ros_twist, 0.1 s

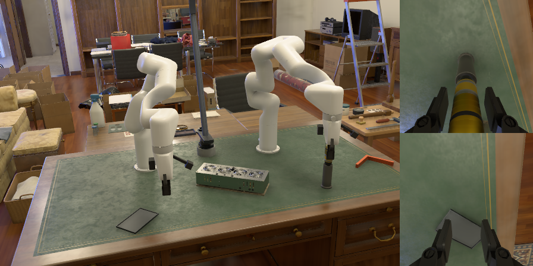R 567 -298 149, 0 0 -100, 99 -15 0, 40. L 523 412 167, 1 1 -100, 91 -42 0, 50. Camera 1867 -446 856, -91 20 -36, 23 97 -5

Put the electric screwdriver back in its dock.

right_twist: {linear: {x: 0.000, y: 0.000, z: 0.000}, angular: {x: 0.00, y: 0.00, z: 0.00}}
right_gripper: {position: 0.040}
left_twist: {linear: {x: 0.000, y: 0.000, z: 0.000}, angular: {x: 0.00, y: 0.00, z: 0.00}}
left_gripper: {position: 0.050}
